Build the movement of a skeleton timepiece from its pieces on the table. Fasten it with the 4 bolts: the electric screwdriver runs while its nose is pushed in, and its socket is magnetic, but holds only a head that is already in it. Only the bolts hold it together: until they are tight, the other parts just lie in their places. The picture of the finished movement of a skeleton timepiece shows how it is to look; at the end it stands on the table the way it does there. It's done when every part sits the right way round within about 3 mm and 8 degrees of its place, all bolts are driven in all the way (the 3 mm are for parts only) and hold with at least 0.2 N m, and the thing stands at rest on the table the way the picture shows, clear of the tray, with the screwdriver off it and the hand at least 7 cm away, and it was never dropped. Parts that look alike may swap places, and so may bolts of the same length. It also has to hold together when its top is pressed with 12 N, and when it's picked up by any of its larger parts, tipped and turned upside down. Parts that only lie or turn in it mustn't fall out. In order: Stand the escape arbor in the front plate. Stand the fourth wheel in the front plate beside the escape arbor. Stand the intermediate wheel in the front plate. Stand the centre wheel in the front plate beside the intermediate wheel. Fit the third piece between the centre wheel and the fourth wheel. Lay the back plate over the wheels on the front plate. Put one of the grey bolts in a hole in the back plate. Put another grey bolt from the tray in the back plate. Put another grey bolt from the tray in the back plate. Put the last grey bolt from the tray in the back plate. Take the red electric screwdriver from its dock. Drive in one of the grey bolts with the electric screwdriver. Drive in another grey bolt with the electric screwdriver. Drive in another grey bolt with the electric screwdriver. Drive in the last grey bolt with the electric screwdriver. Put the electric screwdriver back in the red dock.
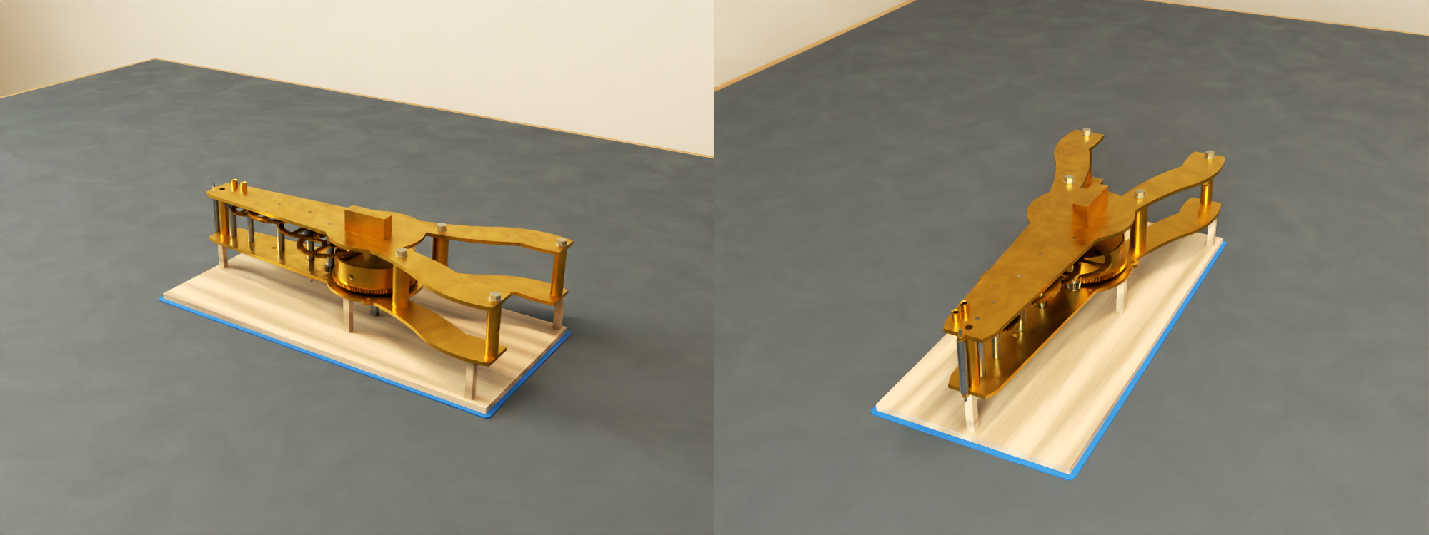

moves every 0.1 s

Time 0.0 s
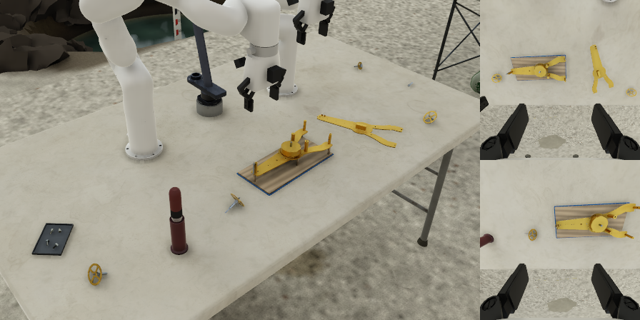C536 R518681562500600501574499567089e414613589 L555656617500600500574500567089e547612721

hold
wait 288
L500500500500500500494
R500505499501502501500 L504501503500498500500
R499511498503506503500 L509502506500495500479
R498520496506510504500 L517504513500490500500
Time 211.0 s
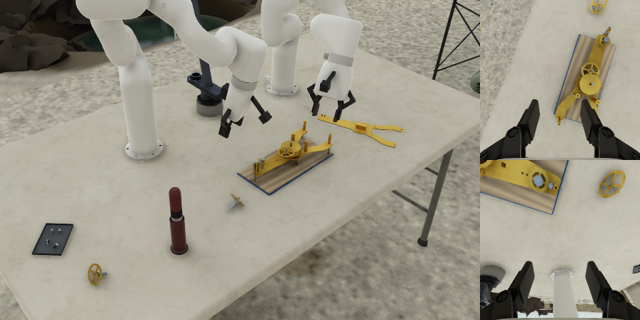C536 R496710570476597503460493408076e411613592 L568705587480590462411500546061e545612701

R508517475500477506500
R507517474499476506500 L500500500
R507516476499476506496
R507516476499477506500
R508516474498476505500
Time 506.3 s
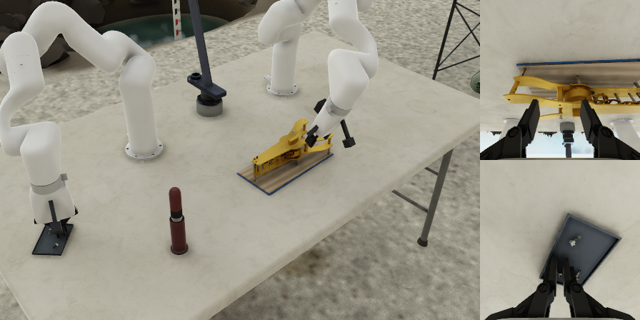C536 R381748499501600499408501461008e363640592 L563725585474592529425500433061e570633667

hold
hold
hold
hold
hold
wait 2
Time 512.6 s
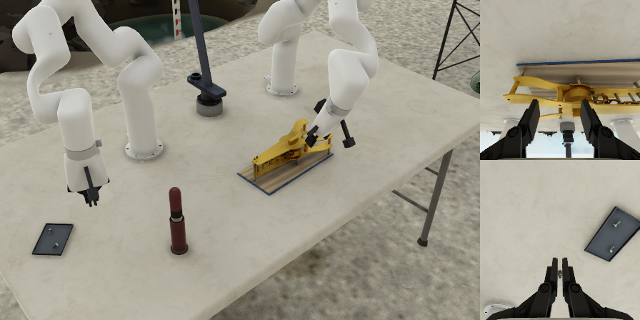C536 R405729512500600499410500457006e372630607 L563725585474592529426500433061e570633667

R544484523
R545482523501498499500
R546482523501497500500e497504506
R544482523501497500500
R544482524501497500500
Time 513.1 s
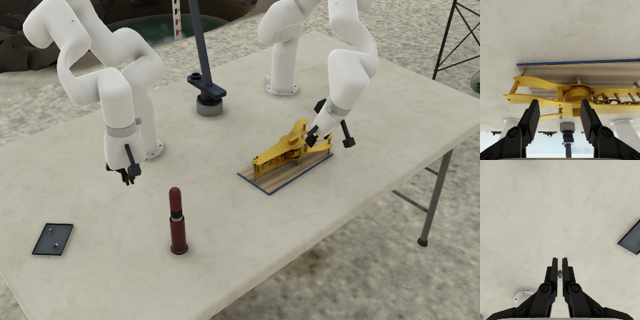C536 R426721524500600500412499453006e371631611 L563725585474592529425500433061e570633667

R545482524500497499500
R544484522501497499500e498500489
R545483522501497499500
R545483522501497500500
R545484523500497499500
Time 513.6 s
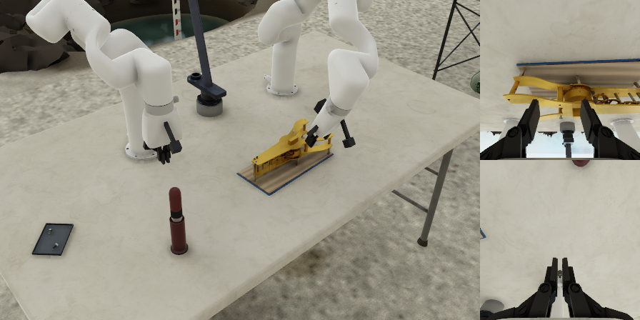C536 R452711538499600500415499448006e373629606 L563725585474592529425500433061e570633667

R546485522498497498500e507494483
R548489523495497496500
R549494524492497493500
R548500525488497491500
R547503525485497489500e503498498
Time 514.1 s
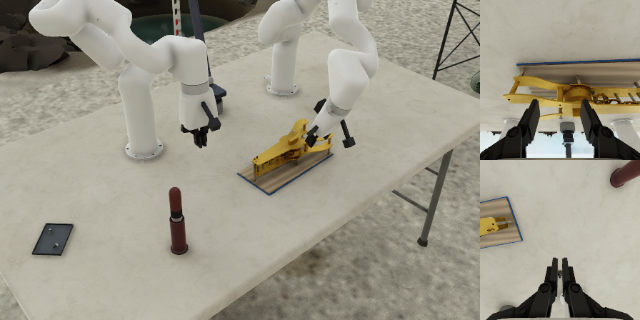C536 R477707551508599488417500444006e377626601 L563725585474592529425500433061e570633667

R548505526484497488500
R548505524484497487500
R549505523483497486500
R549505523483496486500
R547505523484496486500e543482514
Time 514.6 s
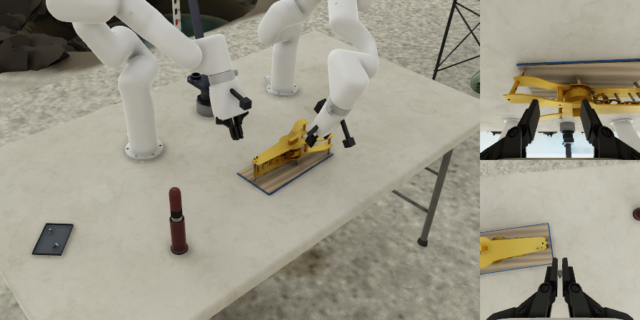C536 R503709565530587460420500440006e390618605 L563725585474592529425500433061e570633667

R548505524484496486500
R549505525484496487500
R548505525485496487500
R548504525484496487500
R548502525484496486500
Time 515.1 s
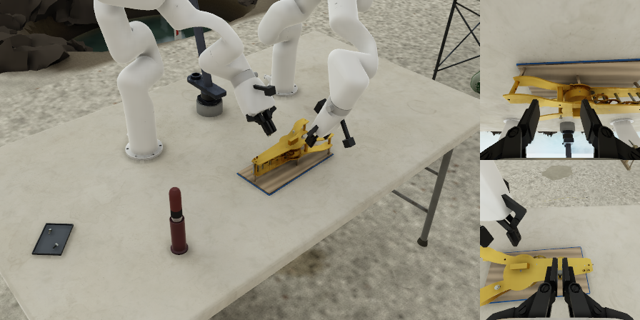C536 R528713578550563441424500435006e417612608 L563725585474592529426500433061e570633667

R548500525484496486500
R548501527484496485500
R545503527485497486500
R540504523487497487500
R532509517490498490500e549519498
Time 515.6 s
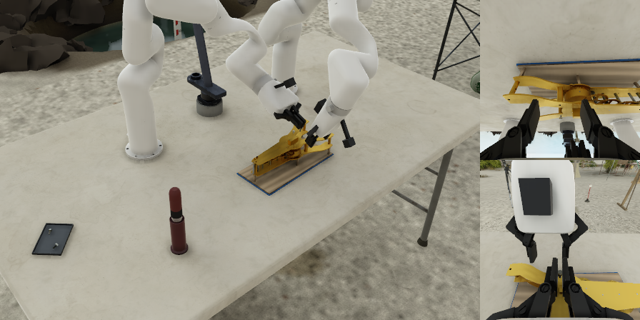C536 R551715591566533432428501431006e447616602 L563725585474592529425500433061e570633667

R518517509494499494500
R506519501497499497500
R501516498
R501510499
hold
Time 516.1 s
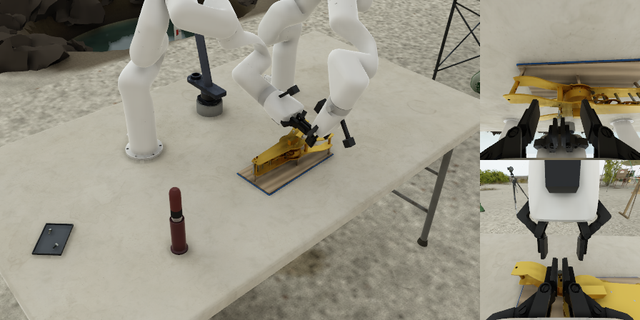C536 R556723594568525432429501430006e460622602 L563725585474592529426500433061e570633667

hold
hold
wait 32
R499502500
R499504500
R499506500
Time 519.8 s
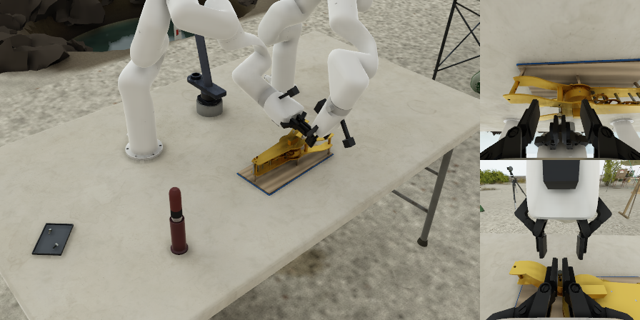C536 R556724593568525431429501430006e460623602 L563725585474592529425500433061e570633667

R500506500
R500504500
hold
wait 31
R499503499
hold
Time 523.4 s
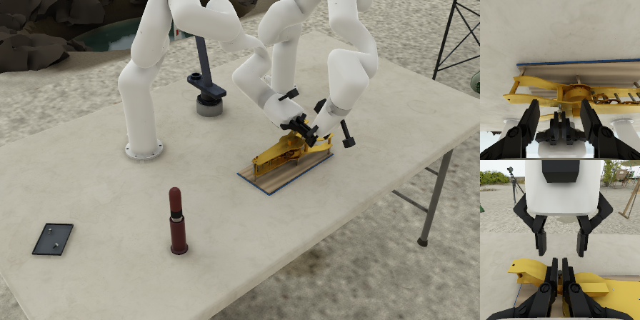C536 R556725593568525431429501430006e461623602 L563725585474592529425500433061e569633667

R499503499500500501500
hold
hold
hold
hold
hold
R499504499
hold
R500504499
hold
hold
hold
hold
hold
hold
R500505498
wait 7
R500505499
hold
hold
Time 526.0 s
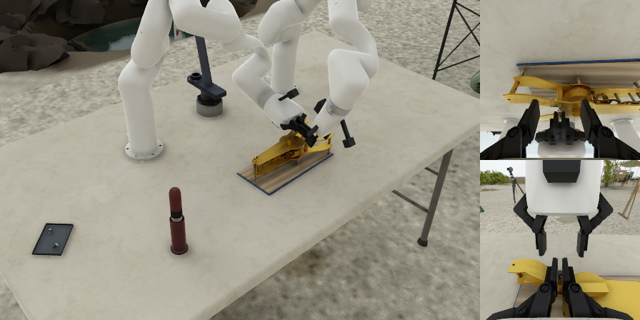C536 R556725593568524431429501430006e462623602 L563725585474592529425500433061e569633667

hold
hold
hold
hold
R500506499
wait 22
R500507499
hold
hold
R500508499
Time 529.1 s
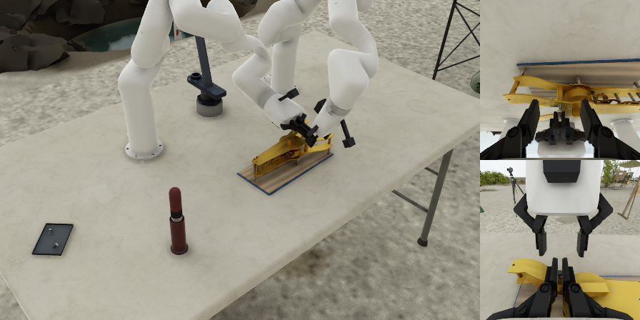C536 R556725593568524431429501430006e462624602 L563725585474592529425500433061e569633667

hold
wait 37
R500507499
R500506499
R499504499
hold
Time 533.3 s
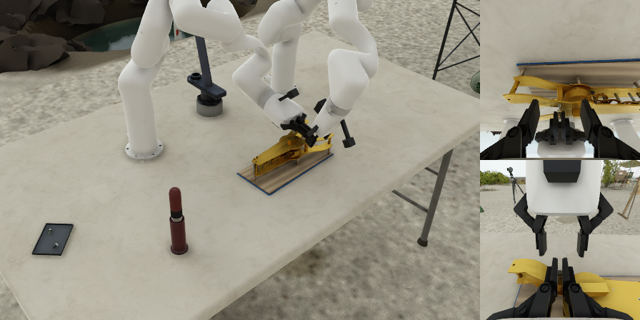C536 R556725593568524431429501430006e462624602 L563725585474592529425500433061e570633667

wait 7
R499505498
R498506498
hold
hold
hold
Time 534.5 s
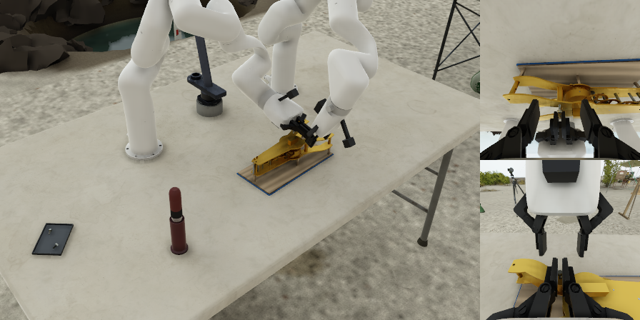C536 R556725593569524431429501430006e462624602 L563725585474592529425500433061e570633667

hold
hold
hold
R499507498
hold
hold
hold
hold
hold
hold
hold
R499508498
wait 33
R499507498
R499506498
R499505498
hold
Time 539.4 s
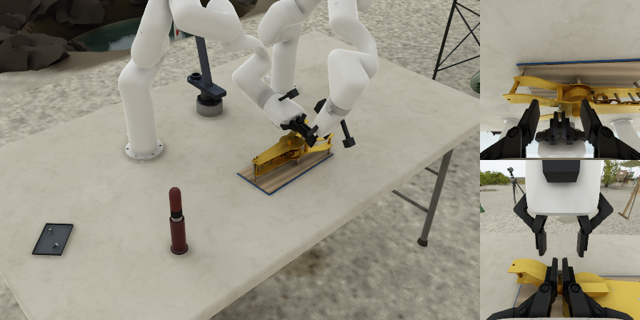C536 R556725593569524431429501430006e462624602 L563725585474592529425500433061e570633667

hold
hold
hold
hold
hold
hold
hold
hold
R499506497
hold
hold
hold
hold
hold
hold
hold
R499507497
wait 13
R498507496
R498506495
hold
R499507495
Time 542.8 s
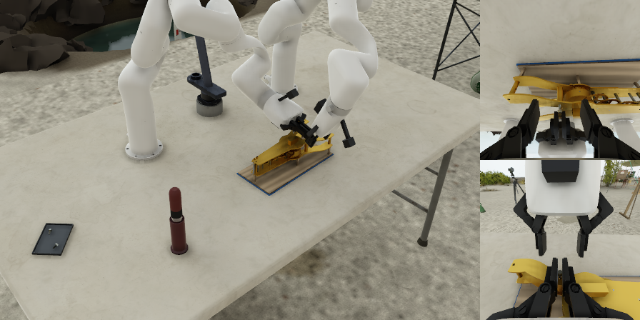C536 R556725593569524432429502429006e461623602 L563725585474592529425500433061e570633667

hold
hold
hold
hold
hold
hold
R499508496
hold
hold
R499509496
hold
hold
hold
hold
hold
R499508496
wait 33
R499507496
R500506496
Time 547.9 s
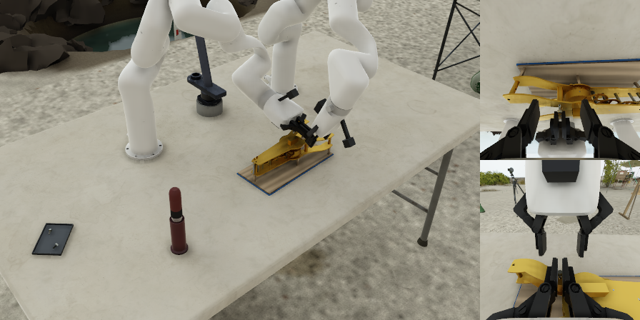C536 R556725593569524431429501429006e462623602 L563725585474592529425500433061e569633667

R500505496
hold
hold
hold
hold
hold
hold
hold
hold
R500506495
hold
hold
hold
hold
hold
hold
R500507495
hold
hold
hold
hold
hold
hold
hold
hold
R500508494
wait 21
R500508493
hold
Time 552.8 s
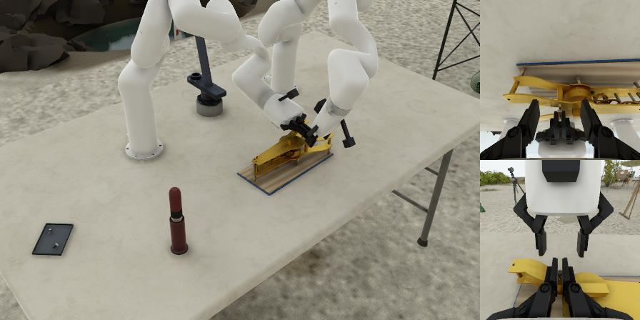C536 R556725593569524432429501429006e461623602 L563725585474592529425500433061e569633667

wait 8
R499508493
hold
hold
hold
hold
hold
R499509493
hold
hold
R499510493
hold
hold
hold
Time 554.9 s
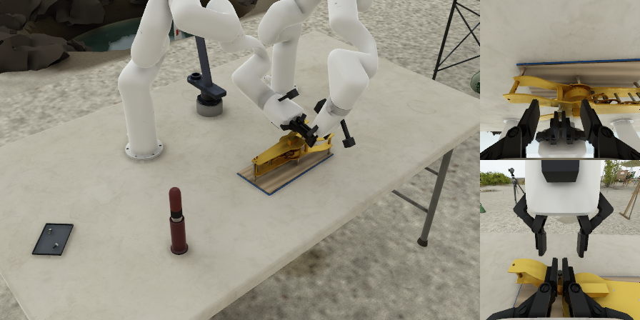C536 R556725593569524432429502429006e462623602 L563725585474592529425500433061e570633667

hold
hold
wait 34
R499508493
R499507493
R499507494
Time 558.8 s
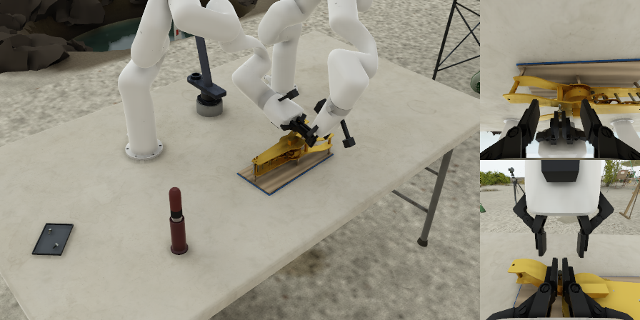C536 R556725593569524432429502429006e461623602 L563725585474592529425500433061e570633667

R498507495
hold
hold
hold
hold
hold
hold
hold
hold
R497507495
hold
hold
hold
hold
hold
hold
R497508496
hold
hold
hold
hold
hold
hold
hold
hold
hold
hold
hold
hold
hold
hold
hold
R497509496
hold
hold
hold
hold
hold
hold
R496509496
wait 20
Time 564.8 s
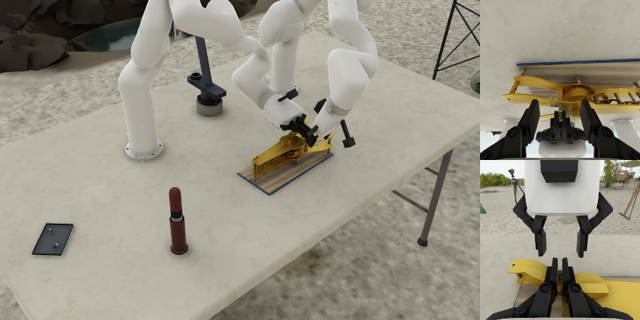C536 R556725593569523432429502429006e462624602 L563725585474592529425500433061e570633667

hold
hold
R496510496
hold
R496511496
hold
hold
hold
hold
hold
R496510496
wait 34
R496509496
R496508497
hold
R495508498
hold
hold
hold
hold
hold
hold
hold
hold
R495509499
hold
hold
hold
hold
hold
hold
hold
hold
hold
hold
hold
hold
hold
hold
R495510499
hold
hold
hold
hold
hold
hold
hold
hold
hold
hold
hold
hold
hold
hold
hold
R496510499
hold
hold
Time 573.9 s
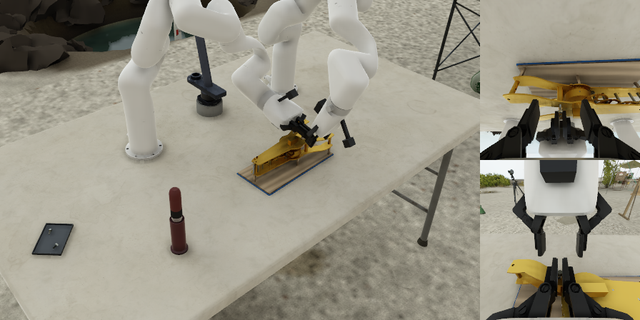C536 R556725593569523431429502430006e462624602 L563725585474592529425500433061e569633667

hold
hold
hold
hold
hold
R496511499
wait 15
R495512499
hold
hold
R496513499
hold
hold
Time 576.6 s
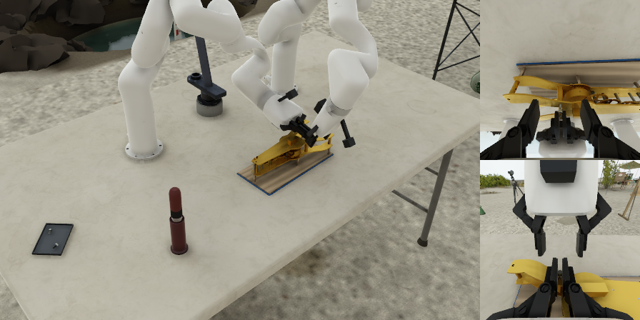C536 R556725593569522431429502430006e462624602 L563725585474592529425500433061e569633667

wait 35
R495512499
R495509499
R495508499
R495508500
hold
R496508500
hold
hold
hold
hold
hold
R496509500
hold
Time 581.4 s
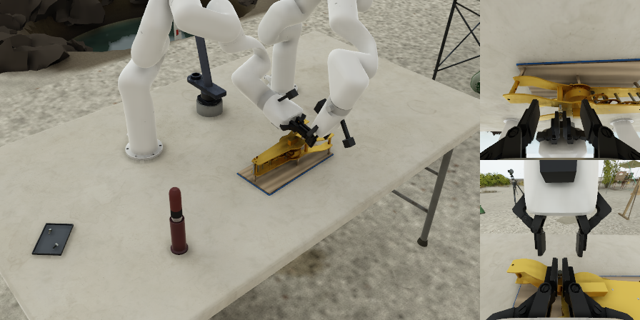C536 R556725593569523431429502430006e462624602 L563725585474592529425500433061e569633667

hold
hold
hold
hold
hold
hold
R496510501
hold
hold
hold
hold
hold
hold
hold
hold
hold
R496511501
hold
hold
hold
hold
hold
hold
hold
hold
hold
hold
hold
hold
hold
R496510501
hold
hold
hold
hold
hold
hold
hold
hold
R496511501
hold
hold
hold
hold
hold
hold
hold
hold
hold
hold
hold
hold
hold
hold
R496512501
hold
hold
R496513501
hold
hold
R496512501
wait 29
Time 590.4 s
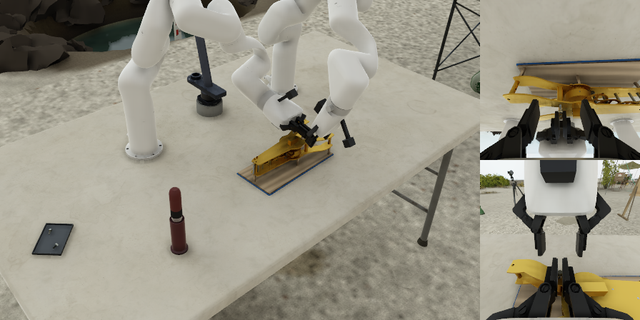C536 R556725593568522431429502430006e462624602 L563725585474592529425500433061e570633667

hold
hold
hold
hold
hold
hold
R496510501
R496509501
hold
R496508502
hold
hold
hold
hold
hold
hold
R496509502
hold
R496509503
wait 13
R497510503
hold
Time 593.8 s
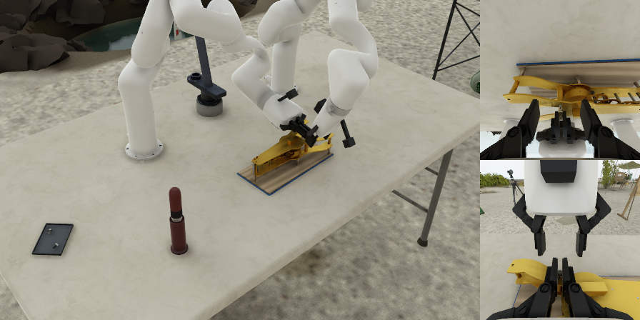C536 R555725593568523431428501430006e462624602 L563725585474592529425500433061e570633667

hold
hold
hold
hold
hold
hold
hold
hold
hold
R496511503
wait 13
R497511504
hold
hold
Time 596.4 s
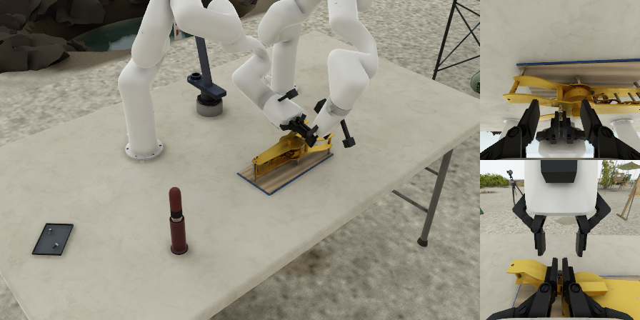C536 R555725593568522430428501430006e463624602 L563725585474592529425500433061e569633667

hold
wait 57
R497510504
R497509504
R497507503
R497505503
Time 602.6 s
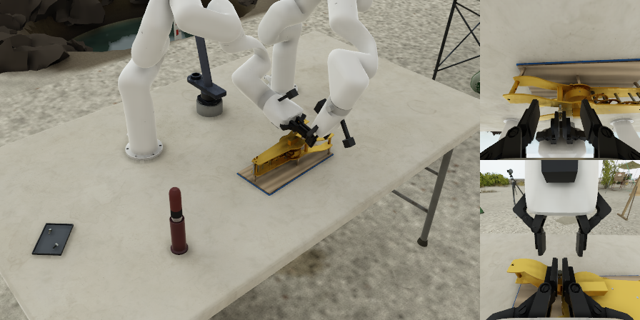C536 R555725593568523431429501430006e462624602 L563725585474592529425500433061e569633667

R497503502
hold
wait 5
R498501501
R498499501
R499499501
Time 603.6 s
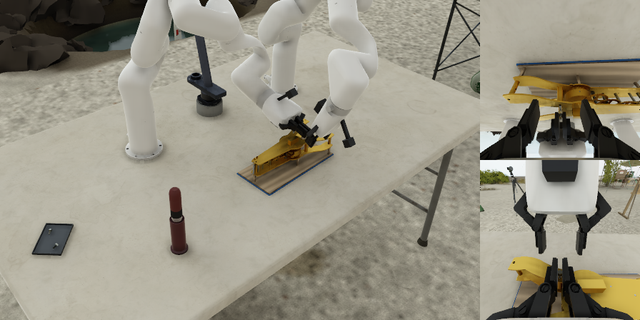C536 R555725594568525431429501430006e461623602 L563725585474592529425500433061e569633667

hold
hold
hold
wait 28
R501499500
R502499498
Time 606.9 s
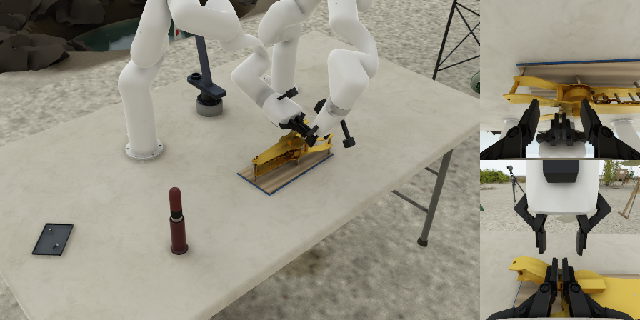C536 R555725594568525431429501430006e461623602 L563725585474592529425500433061e570633667

R503498497
hold
hold
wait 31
R500501500
R500502500
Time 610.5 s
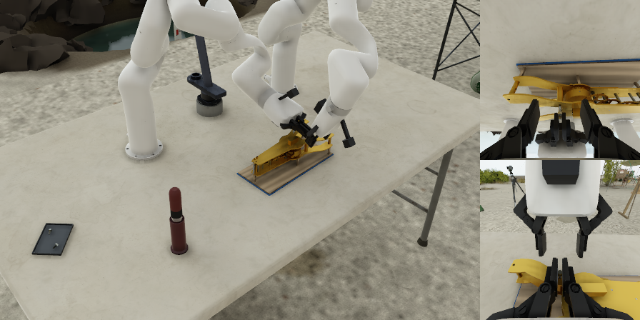C536 R556725593568525431429501430006e461623602 L563725585474592529425500433061e570633667

R500502500
R500501500
R500501500
hold
R500502500
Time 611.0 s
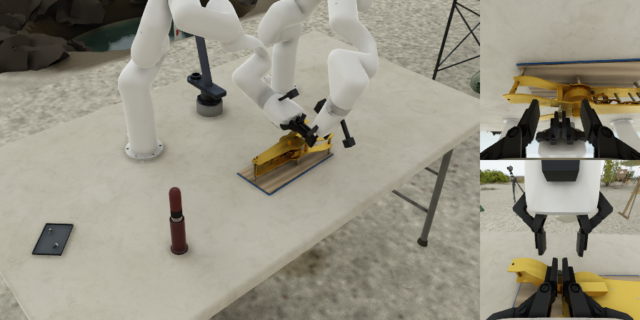C536 R556725593568525431429501430006e461623602 L563725585474592529425500433061e569633667

hold
hold
R500501500
R500502500
hold
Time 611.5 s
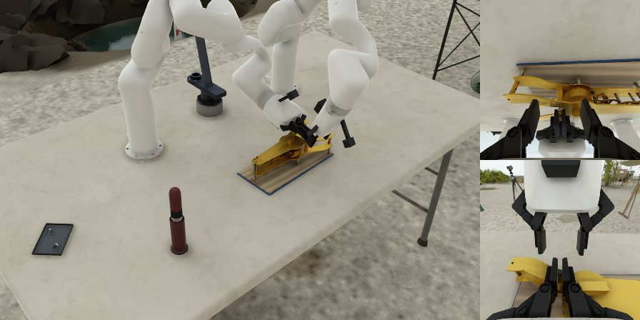C536 R556726593568525431429501430006e462624602 L563725585474592529425500433061e569633667

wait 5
R500500500500500500514
R500500500500500500509
hold
hold
hold
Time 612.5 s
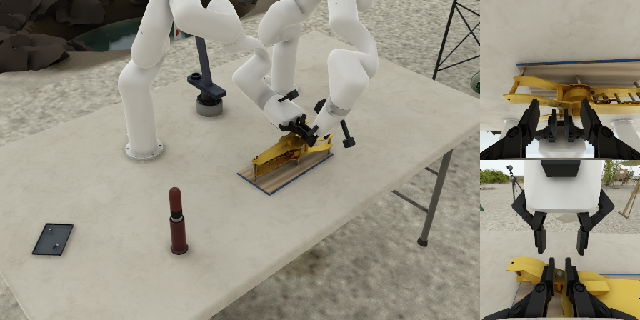C536 R556726593568525431429501430015e462624602 L563725585474592529425500433061e569633667

hold
hold
hold
hold
hold
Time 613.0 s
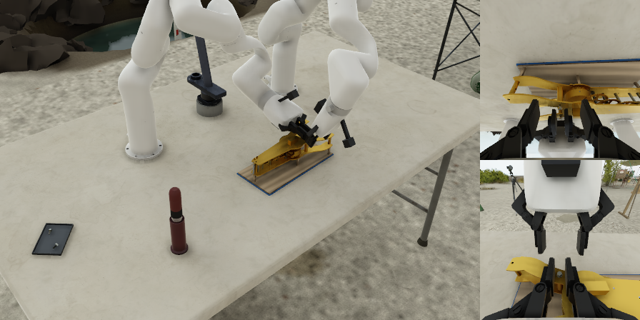C536 R556726593568525431429501430015e462624602 L563725585474592529425500433061e569633667

R500497500
R499492500
R499486500
R500481501
R500481501
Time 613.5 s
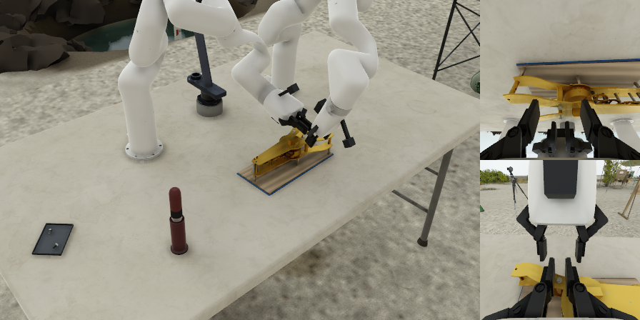C536 R556719593568525431429501430015e458621602 L563725585474592529425500433061e570633667

R500485501
R500491500
hold
hold
hold
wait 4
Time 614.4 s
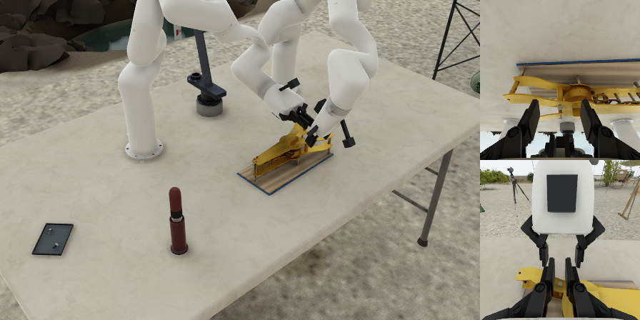C536 R556716594568525431429501430015e454619603 L563725585474592529425500433061e569633667

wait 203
R497500499500501501500
R492499497502502502500
R483499495505503504500 L499498502
R473499492509506507500 L497495506498499498500
R463501489512508510504 L494491512495498496500
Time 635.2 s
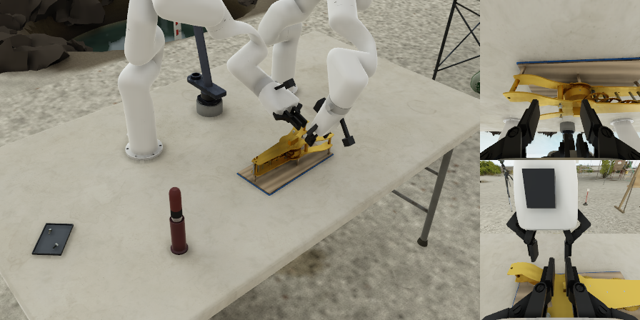C536 R548716592563534430425501434015e447616603 L563724586475593528426500433061e569631669

R456500485514509511500 L490486520493497494500
R452500483515510512500 L487482528491496492500
R450498484516510511500 L482476533489496490500
R449497484517510511500 L482475537489495489500
R451498483517510510500 L485477537489494488500
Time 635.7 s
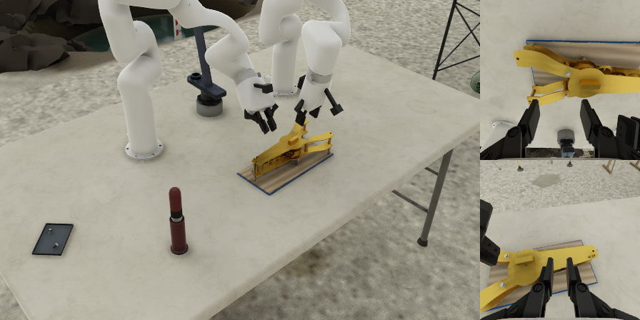C536 R522715583541564434415501448019e417612609 L555713601490599510431500428061e550614694

R452499482517510509500 L487484535489494488500
R449501483518511509500 L483492533489496487500
R449500485519510509500 L485503532490496488500
R449500486519510508500 L487510528491496489500
R449499486519510507504 L488513525491496489500
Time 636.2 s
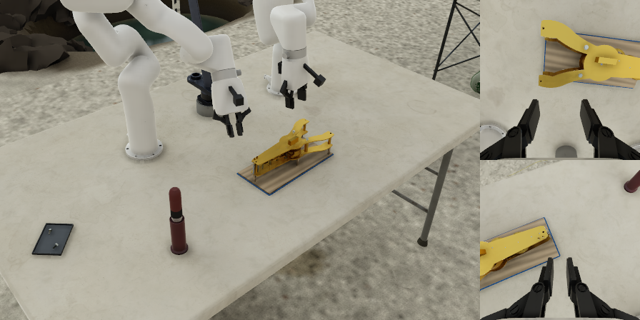C536 R499715575521584451407501463019e389619609 L548710617510599492437500422061e526614722

R447499485519510507500e452528493 L487515525492497489500
R448498486519510507500 L489514523492497490500
R447499487520510506500 L488514523492497490500
R449499487519510505500 L489512522493497490500
R453501486515509505500 L491510519494497491500
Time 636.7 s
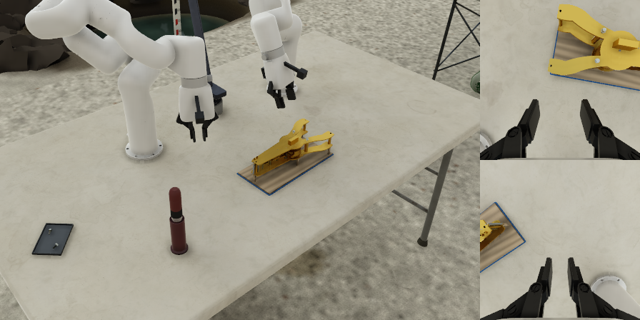C536 R472714567506598481402502480023e367636611 L541718630531593479443500418061e515623741

R456502483511510503500e489518521 L492509517495497492500
R461505481504509502503 L494505512496498495500
R464507478498508502503 L496503507498500497500
R467508475494508502503 L498501503500500499500
R469509474491508501495e504514531
